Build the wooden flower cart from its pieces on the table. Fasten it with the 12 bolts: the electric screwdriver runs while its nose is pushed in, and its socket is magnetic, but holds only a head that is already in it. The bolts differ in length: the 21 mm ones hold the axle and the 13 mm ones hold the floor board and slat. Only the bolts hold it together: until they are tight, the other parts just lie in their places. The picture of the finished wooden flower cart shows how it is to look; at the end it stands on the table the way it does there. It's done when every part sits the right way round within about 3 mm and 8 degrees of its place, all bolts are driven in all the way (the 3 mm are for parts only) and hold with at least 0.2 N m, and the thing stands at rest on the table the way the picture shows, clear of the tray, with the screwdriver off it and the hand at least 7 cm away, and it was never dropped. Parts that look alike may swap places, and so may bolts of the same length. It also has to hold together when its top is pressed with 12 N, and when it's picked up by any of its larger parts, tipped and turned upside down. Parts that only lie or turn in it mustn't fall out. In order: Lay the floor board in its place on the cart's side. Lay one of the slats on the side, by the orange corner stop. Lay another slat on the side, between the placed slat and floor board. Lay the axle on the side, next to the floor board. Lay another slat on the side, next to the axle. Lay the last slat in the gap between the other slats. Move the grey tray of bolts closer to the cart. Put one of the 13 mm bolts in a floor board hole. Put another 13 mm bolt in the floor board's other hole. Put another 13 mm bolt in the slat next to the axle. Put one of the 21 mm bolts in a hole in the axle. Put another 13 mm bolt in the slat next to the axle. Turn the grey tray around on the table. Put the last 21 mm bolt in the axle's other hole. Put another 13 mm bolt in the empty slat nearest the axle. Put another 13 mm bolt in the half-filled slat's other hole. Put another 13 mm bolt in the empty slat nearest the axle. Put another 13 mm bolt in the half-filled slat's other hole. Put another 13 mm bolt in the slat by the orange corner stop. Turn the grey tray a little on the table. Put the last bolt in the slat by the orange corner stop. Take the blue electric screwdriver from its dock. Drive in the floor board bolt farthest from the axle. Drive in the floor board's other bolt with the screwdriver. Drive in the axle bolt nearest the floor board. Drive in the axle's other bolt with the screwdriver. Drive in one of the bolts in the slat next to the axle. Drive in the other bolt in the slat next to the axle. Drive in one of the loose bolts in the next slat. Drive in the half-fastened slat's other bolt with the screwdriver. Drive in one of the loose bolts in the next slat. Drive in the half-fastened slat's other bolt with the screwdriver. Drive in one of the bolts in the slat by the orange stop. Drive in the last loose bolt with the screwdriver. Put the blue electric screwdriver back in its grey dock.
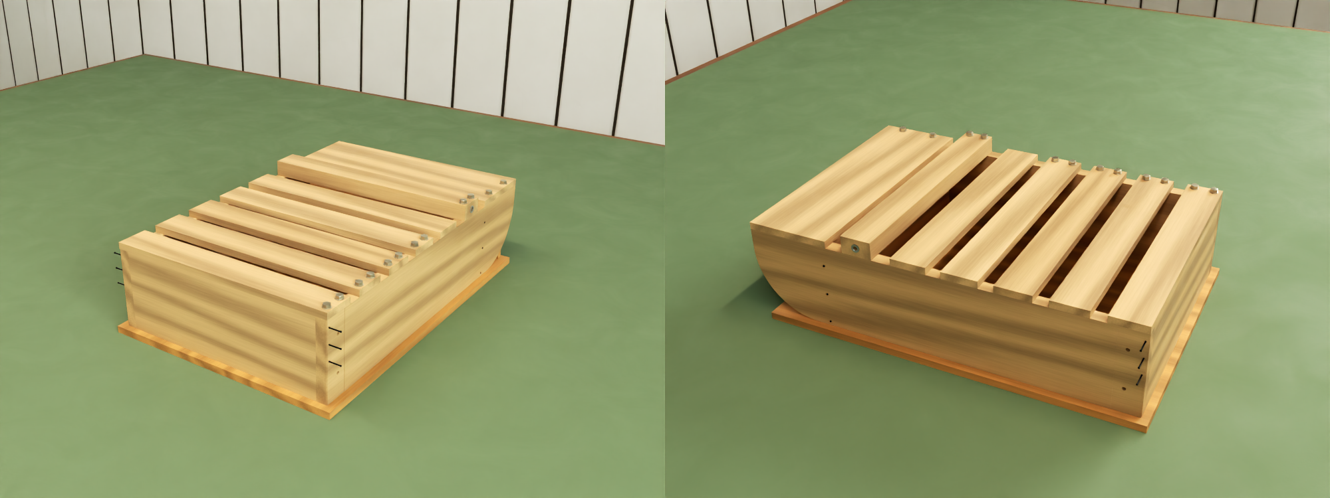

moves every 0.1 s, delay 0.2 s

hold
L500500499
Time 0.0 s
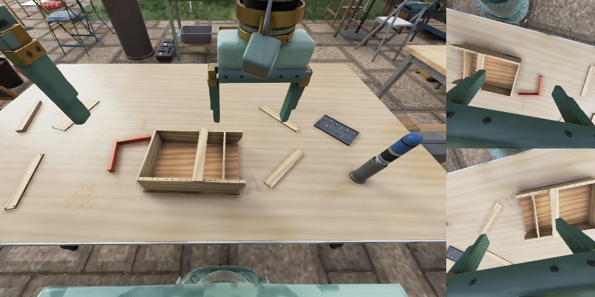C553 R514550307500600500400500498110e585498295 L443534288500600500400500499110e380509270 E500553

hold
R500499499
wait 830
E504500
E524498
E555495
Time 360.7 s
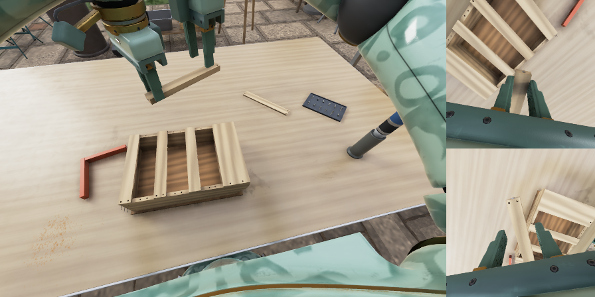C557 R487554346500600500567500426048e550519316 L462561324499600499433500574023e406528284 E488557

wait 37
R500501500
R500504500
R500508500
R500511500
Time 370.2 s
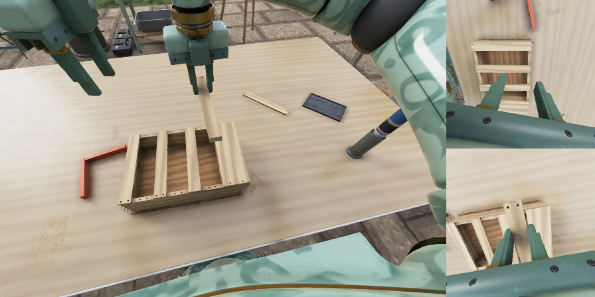C557 R487566331500600501594500534024e558523317 L442548313500600500517500599046e389515269 E488557

R502506486499469500500 L476505486500531501500
R502507486500469500500 L476505486500531501500
R502507486500468500500 L475505485500531500500
R501505486500468500500 L473506486500531500500
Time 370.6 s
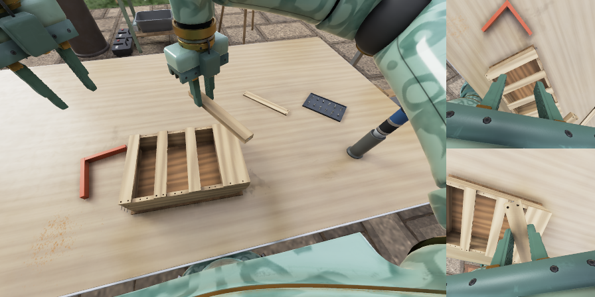C557 R488569326500600500568499574024e560523317 L431551307499600500560501580046e381515259 E488557

R501505486500468501500 L473506486500531500500
R501506485499469500500 L475505488500532500500
R502506485499469500500 L476504488500532500500
R502506485500468500500 L475503488500531501500
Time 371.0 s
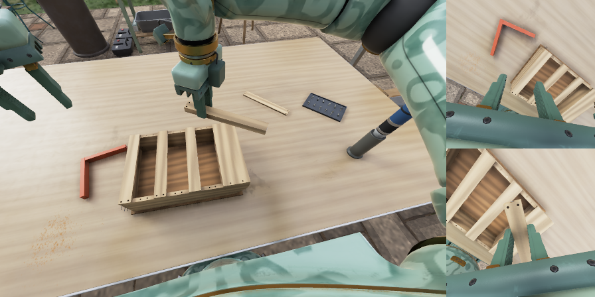C557 R489572320500600500526500597024e561523317 L420554302500600500590500544046e374516249 E488557

R502507485500468500500 L475504487500531501500
R502507485500468500500 L476505487499531500500
R502507485500468500500 L478505489499528500500
R502507485500468500500e501503501 L481503491500525500500
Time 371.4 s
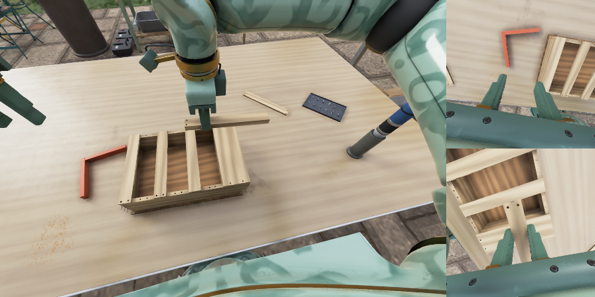C557 R489575313500600500478500597024e562522317 L409556297500600500600500499046e369518239 E488557

R502507485500469500500 L486502493500519500500
R502507486500469500500 L491501495500512500500
R501506487500468500500 L495501497500506501500
R500506487500468500500 L499500498
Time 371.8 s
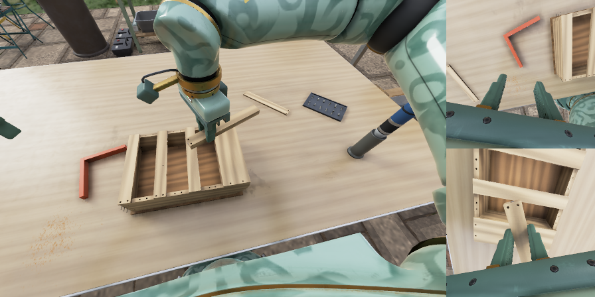C557 R490578307500600500435500576024e562522317 L402557294500600500596500471046e367519233 E488557

R501506486500469500500 L501500499500500500500
R502506485499469500500
R502506485499468500500 L500499499
R502506485500468500500
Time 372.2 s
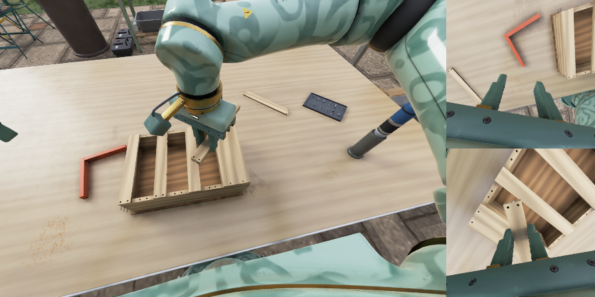C557 R491581301500600500407500538024e561521317 L402557294500600500595500469046e367519232 E488557

R502507486500471500500
R502509488500475500500
R501511491500481500500
R500512494500487500500
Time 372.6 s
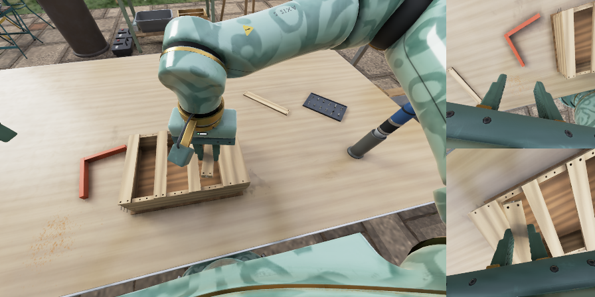C557 R491585296500600500400500495024e560521317 L402557294500600500595500469046e367519232 E488557

R500512497500493500500
R500512499
R500510499
R500506500
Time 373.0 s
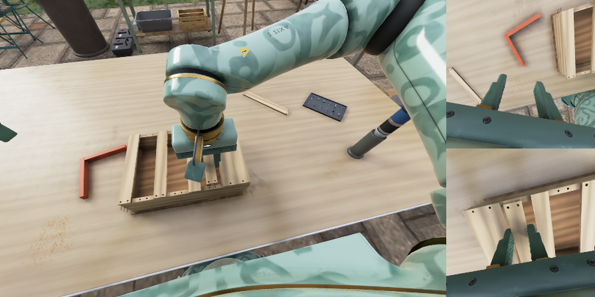C557 R491590294500600500402500482024e559523317 L402557294500600500595500469046e367519232 E488557

hold
hold
R501500499
hold
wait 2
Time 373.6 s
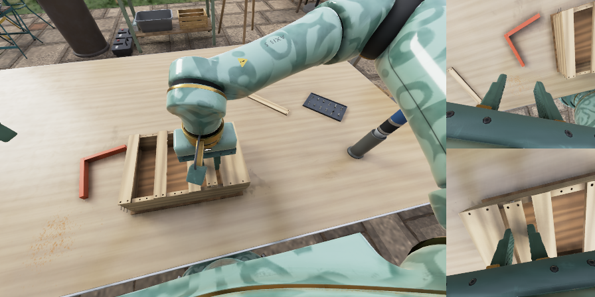C557 R491592294500600500402500483024e559525317 L402557294500600500595500469046e367519232 E488557

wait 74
R500500500
R499501500
R499502500501500501500
R499504500
R500504500
R499503500
